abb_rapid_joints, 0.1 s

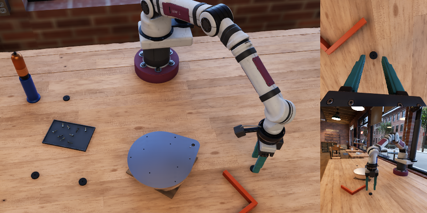R joints -27 64 55 -22 73 -68, 479 240 43, -1 -3 -100, -97 25 1, 40. Camera 985 -111 954, -64 8 -77, 12 99 0
MoveAbsJ [-27.2,63.8,55.1,-21.8,73.4,-68.3], vmax, fine, tool0;
g_MoveTo 40.4;

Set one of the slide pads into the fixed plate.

MoveAbsJ [-26.6,63.2,57.0,-19.4,70.4,-68.0], vmax, fine, tool0;
